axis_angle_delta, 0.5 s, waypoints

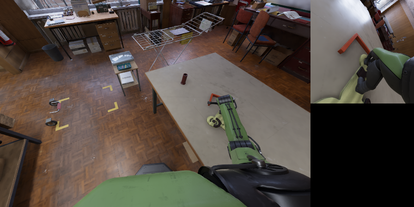R 507 -549 781, -20 -29 -94, 81 -59 1, 30, tips 16 16 107, 16 78 107, 6 44 74, -10 41 66. Base. Head -5 54. Camera 123 -7 1448, 59 -5 -81, -9 -100 0

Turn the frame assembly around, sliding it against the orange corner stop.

position: 0.1 0.0 3.7; rotation: -1.00 0.04 0.04 1.9; gripper: 3.0; thumb: 0.0 0.0 0.0; index: 0.0 0.0 0.0; middle: 0.0 0.0 -0.1; ring: 0.0 0.0 0.0
base: 0.0 0.0 0.0
